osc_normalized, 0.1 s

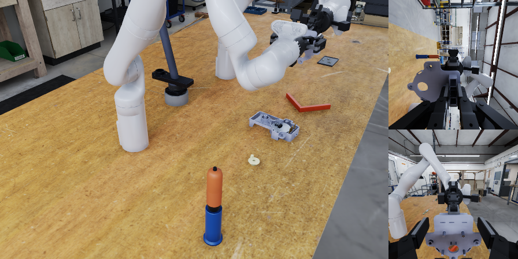R 487 -16 369, 0 100 0, 100 0 0, 85. L 488 25 369, 1 -100 -2, -1 -2 100, 13. Camera 752 -1003 692, -46 69 -56, 84 55 -1

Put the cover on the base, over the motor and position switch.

[0.002, -0.014, 0.006, 0.000, 0.000, 0.000, -1.00, 0.000, 0.000, 0.000, 0.000, 0.000, 0.000, 1.00]
